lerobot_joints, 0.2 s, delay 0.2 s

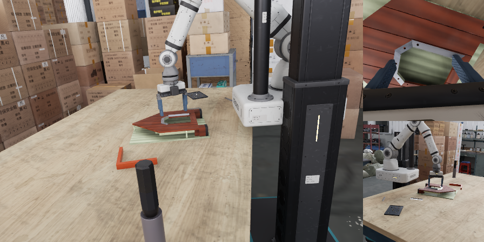R joints -86 38 114 0 28 61, 94 479 74, 0 -1 -100, 42 -91 0, 100. Torso joints 503. Base. Camera -1004 390 427, 94 5 -34, 2 -100 -8
{"j1.pos": -86.0, "j2.pos": 37.8, "j3.pos": 114.1, "j4.pos": 0.1, "j5.pos": 28.2, "j6.pos": 60.9, "grip.pos": 91, "t1.pos": 502.6, "forward.pos": 0.0, "left.pos": 0.0, "turn_left.pos": 0.0}

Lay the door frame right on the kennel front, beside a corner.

{"j1.pos": -85.0, "j2.pos": 37.2, "j3.pos": 116.9, "j4.pos": 0.3, "j5.pos": 25.9, "j6.pos": 75.9, "grip.pos": 91, "t1.pos": 502.6, "forward.pos": -0.1, "left.pos": 0.0, "turn_left.pos": 0.0}
